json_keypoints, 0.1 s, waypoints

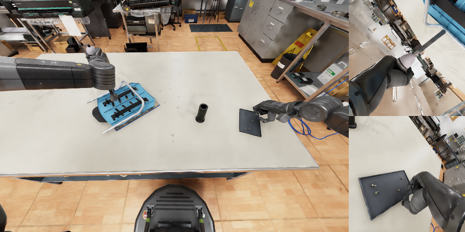R 496 -415 776, 4 -4 -100, 94 34 2, 0, tips 18 36 107, 18 58 108, 7 44 74, -10 40 66, -21 39 59. L 623 376 991, 31 95 -9, -94 32 12, 0, tips 36 -63 103, 20 -35 71, 5 -34 71, -9 -30 65, -21 -29 64. Base. Camera 154 0 1255, 59 1 -81, 1 -100 0
{"right": {"points": [491.6, -410.1, 896.2, 487.0, -418.4, 776.2, 505.9, -411.7, 776.7], "thumb": [17.8, 36.0, 106.8], "index": [18.4, 58.2, 108.4], "middle": [6.6, 43.9, 74.0], "ring": [-9.5, 40.3, 65.6], "little": [-21.0, 38.7, 59.2]}, "left": {"points": [585.8, 262.5, 1001.9, 614.0, 379.1, 991.8, 632.8, 372.6, 989.4], "thumb": [35.7, -63.1, 102.7], "index": [19.7, -35.4, 71.1], "middle": [5.3, -34.2, 70.5], "ring": [-8.9, -30.2, 65.5], "little": [-21.4, -28.9, 64.3]}, "base": [0.0, 0.0, 0.000]}

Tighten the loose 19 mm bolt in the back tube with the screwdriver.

{"right": {"points": [492.6, -410.2, 897.5, 487.6, -418.5, 777.4, 507.1, -411.6, 777.9], "thumb": [18.4, 36.0, 106.8], "index": [18.4, 58.0, 108.4], "middle": [6.6, 44.0, 73.3], "ring": [-9.6, 40.5, 64.8], "little": [-20.7, 38.7, 59.3]}, "left": {"points": [650.5, 304.0, 978.0, 698.9, 413.7, 967.9, 716.2, 404.1, 965.5], "thumb": [34.2, -64.9, 101.6], "index": [20.6, -45.2, 55.5], "middle": [5.4, -44.7, 56.9], "ring": [-10.3, -44.1, 54.6], "little": [-21.9, -40.7, 47.3]}, "base": [0.4, -0.7, 0.000]}
